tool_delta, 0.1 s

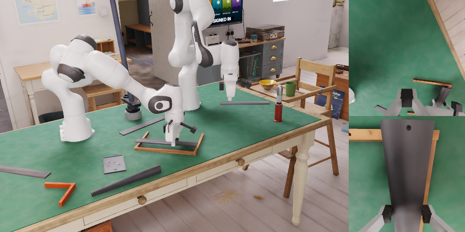R -36 753 1506, -2 100 -7, -27 -7 -96, 46. L 251 599 1665, 0 100 0, -9 0 -100, 0. Camera 797, -2 38 92, 100 5 0

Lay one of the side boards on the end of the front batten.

R500500500500500499497 L500500500500500500504
